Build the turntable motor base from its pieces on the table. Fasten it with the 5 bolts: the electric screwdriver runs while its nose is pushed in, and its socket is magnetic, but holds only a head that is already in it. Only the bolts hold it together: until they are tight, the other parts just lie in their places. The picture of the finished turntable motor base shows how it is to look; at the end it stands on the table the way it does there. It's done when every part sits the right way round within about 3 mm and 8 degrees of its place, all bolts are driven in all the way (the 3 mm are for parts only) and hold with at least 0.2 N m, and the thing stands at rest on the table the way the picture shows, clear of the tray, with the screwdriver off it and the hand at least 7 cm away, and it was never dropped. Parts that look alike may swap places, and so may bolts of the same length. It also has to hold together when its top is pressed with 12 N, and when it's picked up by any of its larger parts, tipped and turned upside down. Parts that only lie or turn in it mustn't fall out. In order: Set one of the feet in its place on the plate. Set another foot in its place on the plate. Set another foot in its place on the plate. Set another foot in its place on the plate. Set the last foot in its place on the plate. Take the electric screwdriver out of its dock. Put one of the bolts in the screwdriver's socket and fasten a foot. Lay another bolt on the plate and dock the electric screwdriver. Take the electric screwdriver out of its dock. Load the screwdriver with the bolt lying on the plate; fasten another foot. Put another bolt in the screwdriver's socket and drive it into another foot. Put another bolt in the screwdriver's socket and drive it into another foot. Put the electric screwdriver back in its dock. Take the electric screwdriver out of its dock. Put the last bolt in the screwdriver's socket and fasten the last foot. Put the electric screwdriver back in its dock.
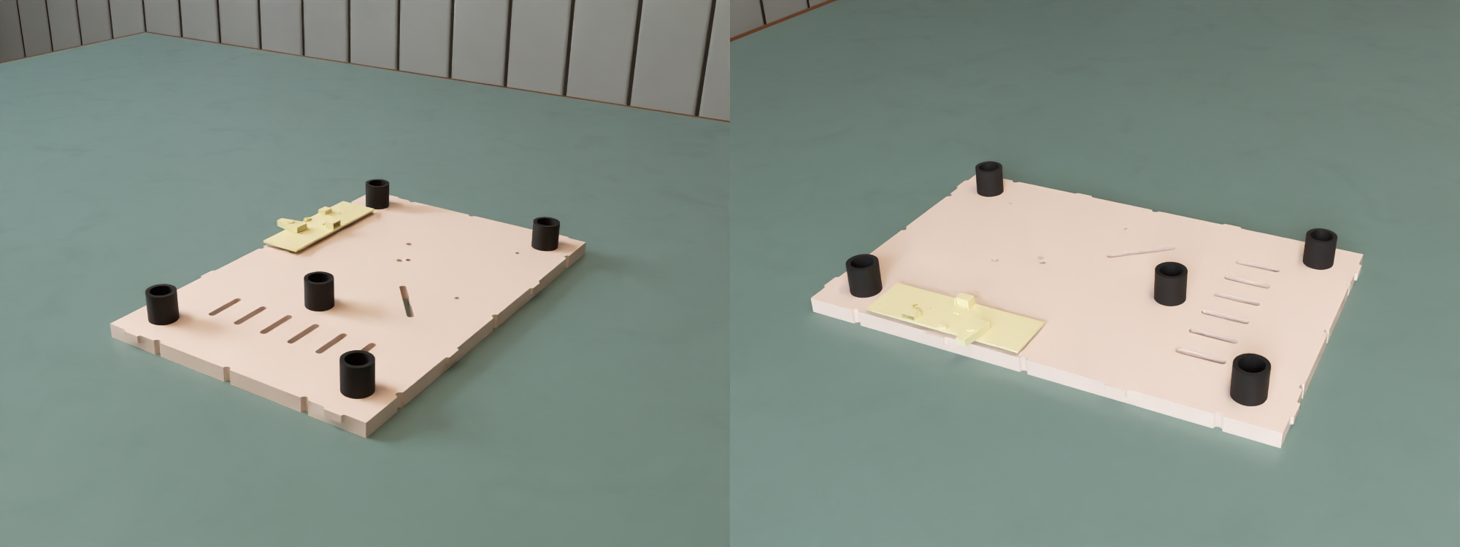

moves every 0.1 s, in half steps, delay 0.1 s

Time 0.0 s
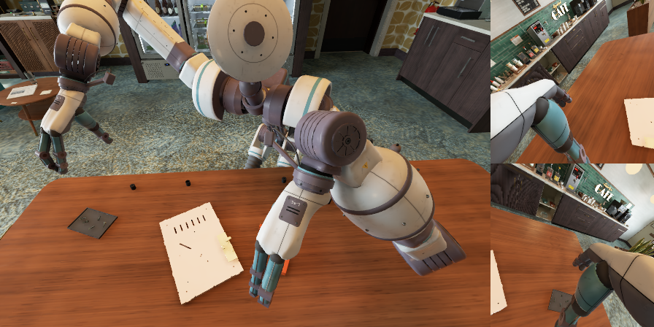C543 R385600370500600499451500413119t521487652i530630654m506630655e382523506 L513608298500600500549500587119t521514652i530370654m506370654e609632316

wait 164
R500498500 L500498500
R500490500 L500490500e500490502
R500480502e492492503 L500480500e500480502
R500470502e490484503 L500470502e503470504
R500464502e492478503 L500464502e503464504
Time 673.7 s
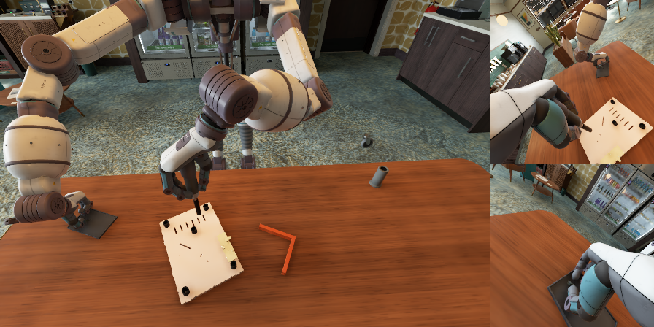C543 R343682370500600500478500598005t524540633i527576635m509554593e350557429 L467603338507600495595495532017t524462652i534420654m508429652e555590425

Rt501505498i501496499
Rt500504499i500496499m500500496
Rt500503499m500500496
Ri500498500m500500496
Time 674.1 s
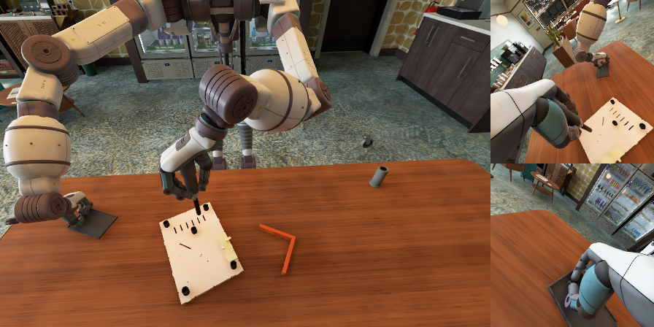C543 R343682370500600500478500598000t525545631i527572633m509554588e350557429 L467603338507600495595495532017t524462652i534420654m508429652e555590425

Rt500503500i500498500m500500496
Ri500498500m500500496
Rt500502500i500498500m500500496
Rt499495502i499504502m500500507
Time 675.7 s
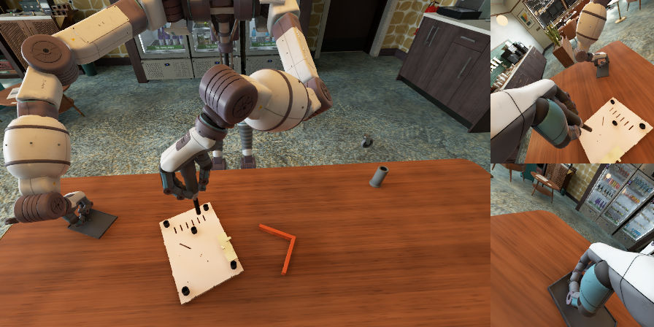C543 R343682370500600500478500598000t524549632i528567635m509554591e350557429 L467603338507600495595495532017t524462652i535420654m509429652e555590425

Rt501504499m500500496e492518511
Rt500502499i500497499m500500496
R498498500m500500497
R500490500t501501500m500501498
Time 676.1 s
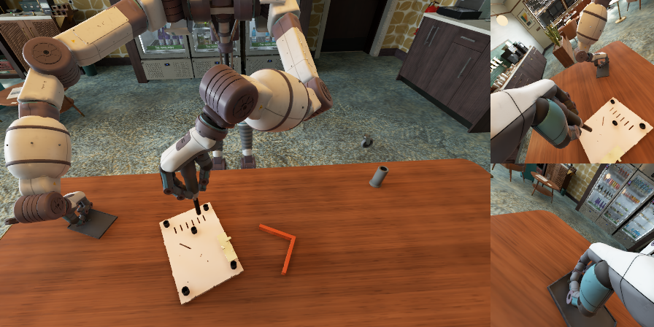C543 R343682370500600500478500598000t524550632i528567635m509553586e349559431 L467603338507600495595495532017t524462652i535420654m509429652e555590425

R500486500t501502500
R502484500t501503499m500501499
R500488500i501497498m500501499
Ri501496498m500501498
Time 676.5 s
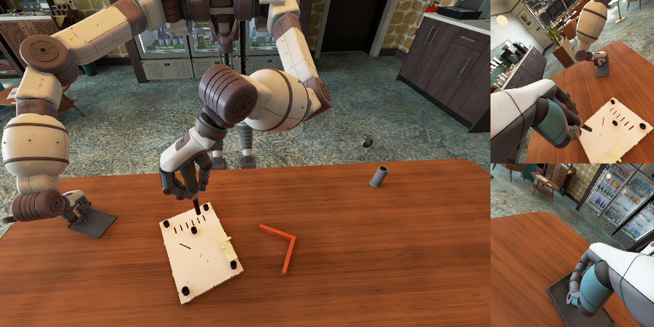C543 R343679370500600500478500598000t524550633i528567635m509555583e348557431 L467603338507600495595495532017t524462652i535420654m509429652e555590425

Rt501504498m500501498
Ri501495497m500500497 Lt502468488
hold
Rm500500498
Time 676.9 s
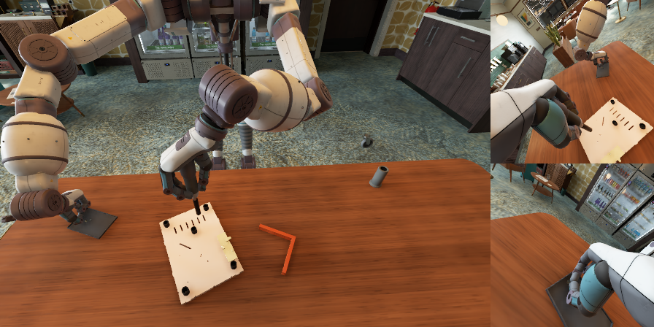C543 R343679370500600500478500598000t524550633i528567635m509555580e348557431 L467603338507600495595495532017t524462652i535420654m509429652e555590425

hold
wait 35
Rt501504499
R500492500t501506498i501493496
R500476500t501507497i501492495
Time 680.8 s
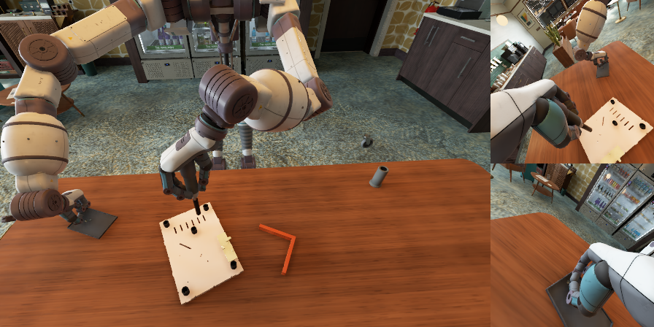C543 R343679370500600500478500598000t524550633i528567635m509555579e348557431 L467603338507600495595495532017t524462652i535420654m509429652e555590425

R502450500500502500500
R506426499502504500500
R516422496504512501500i502491495
R529446494507526503500
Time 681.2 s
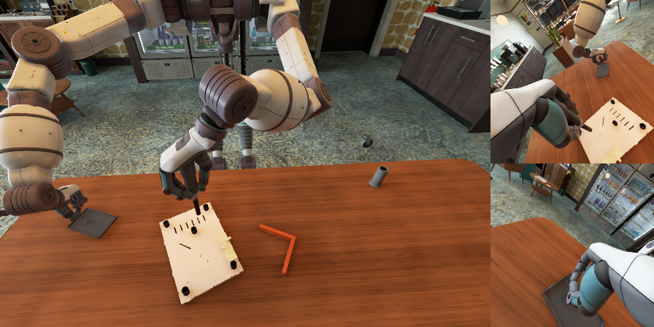C543 R343670369500600500480500598000t524550633i528567635m509556579e344551433 L467603338507600495595495532017t524462652i535420654m509429652e555590425

R541476492511536504500
R545492487511538504500
R544494485511538504500
R543494490511538504500
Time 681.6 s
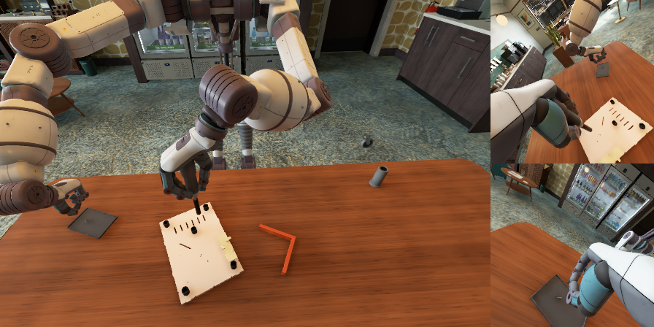C543 R350662368498600505501495600000t525550633i528567635m509556579e347551430 L467603338507600495595495532017t524462652i535420654m509429652e555590425

R543494492511538504500
R541496490509538505500e535516479
R541496488509538505500
R543494488509538505500
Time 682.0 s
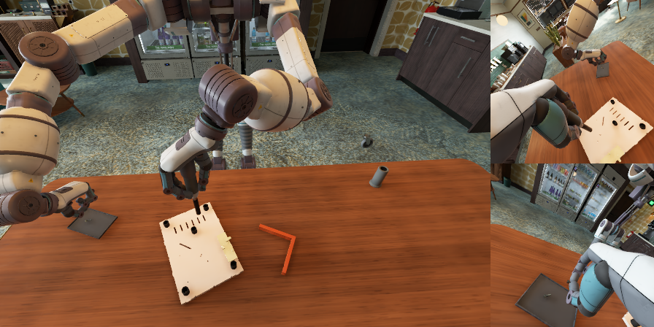C543 R359661366497599513527488595000t525550633i528567635m509556579e354555426 L467603338507600495595495532017t524462652i535420654m509429652e555590425

R543496490509538505500
R541496490509538505500
R539494490508538503500
R541494490508538503500
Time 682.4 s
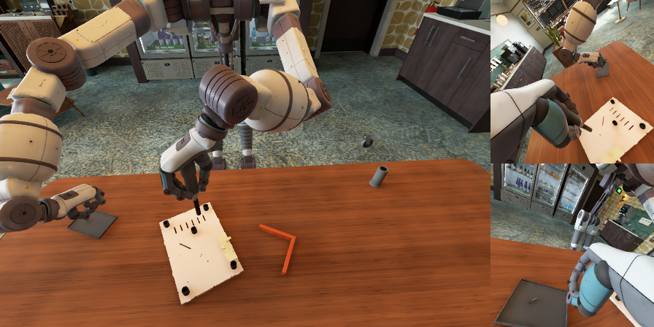C543 R368660363497598522555483582000t524550633i528567635m509556579e360559423 L467603338507600495595495532017t524462652i535420654m509429652e555590425

R541494490508538503500
R541496490509538505500
R539496490509538505500
R539496490508538503500
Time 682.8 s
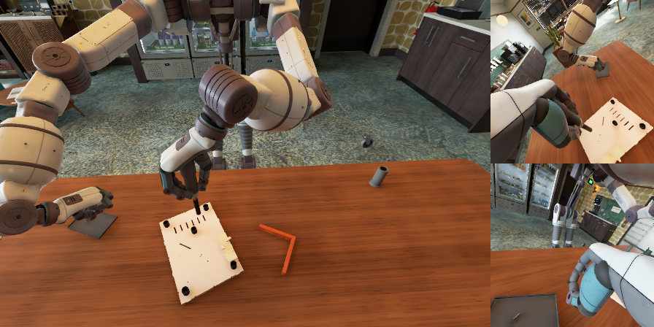C543 R376659362500596527573481566000t524550633i528567635m509556579e361561422 L467603338507600495595495532017t524462652i535420654m509429652e555590425

R539494492508538503500
R541494492508538503500
R541494490509538505500
R539496490509540505500
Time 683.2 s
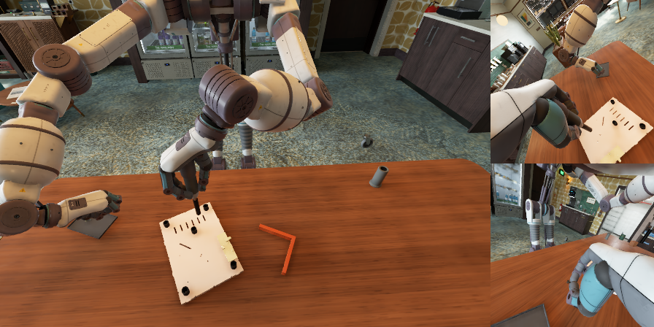C543 R384658360505594533588480543000t524550633i528567635m509556579e360562423 L467603338507600495595495532017t524462652i535420654m509429652e555590425

R539494490508540503500i501491494
R539494492508538503500
R539494492507538503500e470486516
R541494490507538505500
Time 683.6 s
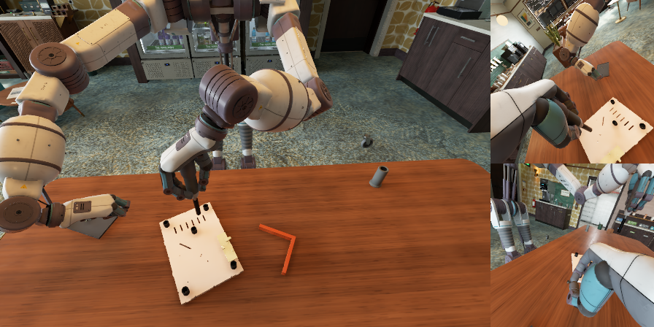C543 R394656358512592538597482513000t524550633i528567635m509555579e355560426 L467603338507600495595495532017t524462652i535420654m509429652e555590425

R541494490507540505500
R541494492508540503500
R539494492508540503500
R539494492507538503500
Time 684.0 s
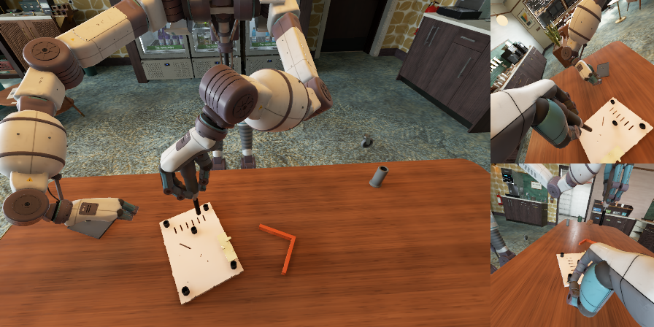C543 R402655356518590540598485489000t524550633i528567635m509555579e351558429 L467603338507600495595495532017t524462652i535420654m509429652e555590425

R539494492506538501500
R539496492508538501500
R539496490510538499500
R541496492512538496500
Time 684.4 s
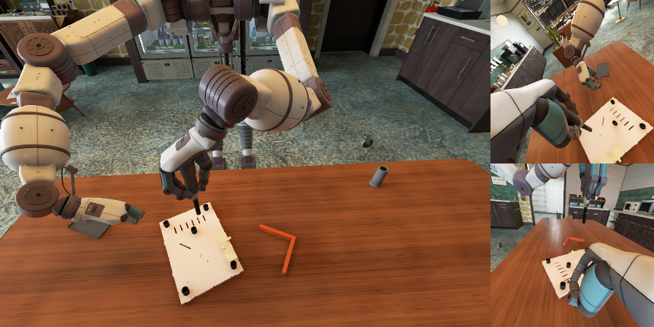C543 R411654354528587540591489459000t524550633i528567635m509555579e346556433 L467603338507600495595495532017t524462652i535420654m509429652e555590425

R539496492511538492500
R537496493513538490500
R537496493512536488500
R537496493512534486500
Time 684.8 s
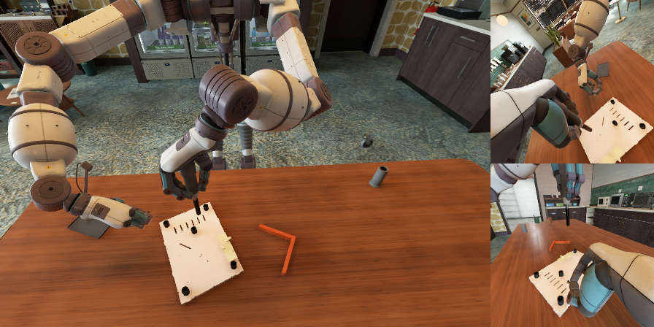C543 R420653352543582539577490437000t524550633i528567635m509555579e343557436 L467603338507600495595495532017t524462652i535420654m509429652e555590425

R535496493512532484500
R534498495513532480500
R534500495513532478500
R532500497513530476500
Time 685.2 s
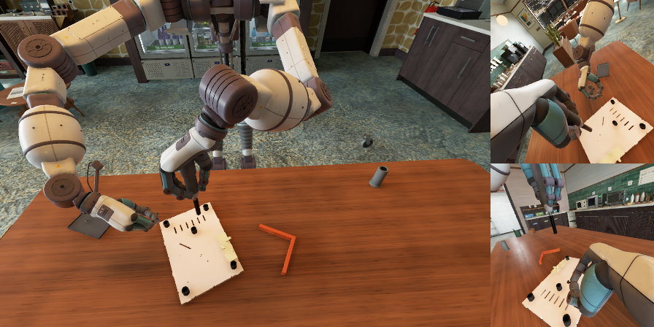C543 R428652349560572535559490420000t524550633i528567635m509555579e341561439 L467603338507600495595495532017t524462652i535420654m509429652e555590425

R530500498512528474500
R530500498512526472500
R528502498512524470500
R528502498510524468500
